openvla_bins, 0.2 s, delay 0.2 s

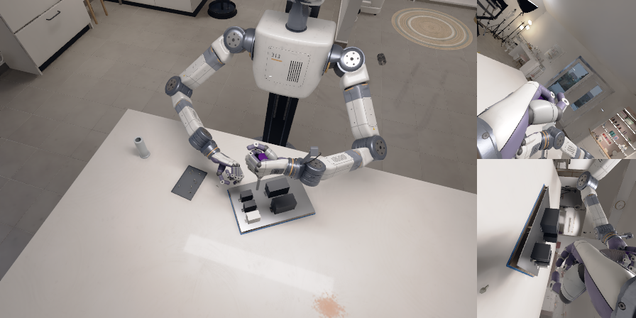R -27 105 1054, 9 100 -2, 99 -9 -11, 3, tips 18 34 106, 18 60 108, 6 43 74, -10 40 66, -22 40 58. L 30 -40 860, -69 -65 33, 71 -50 49, 0, tips 43 -66 100, 20 -38 75, 5 -38 75, -10 -36 73, -25 -39 72. Base. Camera 1784, 2 -56 -83

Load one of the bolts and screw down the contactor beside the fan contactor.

123 127 134 156 151 147 9 128 128 128 128 128 128 128 128 128 128 128 128 128 128 128 139 127 129 128 128 128 0 128 128 128 128 128 128 128 128 128 128 128 128 128 128 128 128 128 128
